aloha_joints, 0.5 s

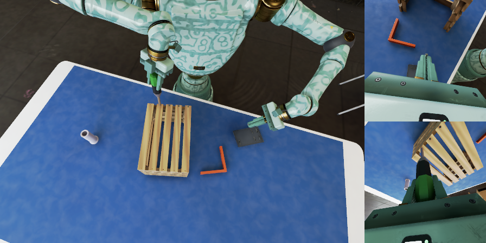R joints 136 41 -115 134 127 -97 151, 372 -189 355, 25 -18 -95, 57 82 0, 34. L joints 74 68 -88 103 -76 55 -80, 453 237 188, 11 -69 -72, -99 -16 1, 2. Torso joints 357. Base. Camera 766 -79 910, -40 0 -92, -4 100 2
[1.284, 1.185, -1.530, 1.791, -1.322, 0.968, -1.404, 0.01, 2.367, 0.715, -2.011, 2.345, 2.220, -1.699, 2.642, 0.31, 0.357, 0.000, 0.000, 0.000]

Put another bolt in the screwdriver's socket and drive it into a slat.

[1.284, 1.188, -1.530, 1.794, -1.322, 0.967, -1.404, 0.00, 2.402, 0.718, -2.002, 2.333, 2.270, -1.712, 2.626, 0.22, 0.357, 0.000, 0.000, 0.000]
